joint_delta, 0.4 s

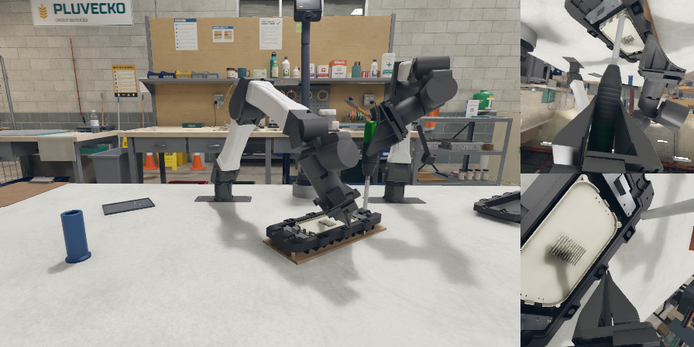R joints 34 37 77 45 66 37, 399 42 55, 5 52 -85, -5 86 52, 2. L joints 14 -4 100 71 32 -81, 312 113 207, -9 -85 -52, 98 -16 10, 35. Camera 1019 -143 312, -97 -3 -22, -3 100 0

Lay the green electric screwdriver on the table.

R500500500500500500501 L500500500500500500490
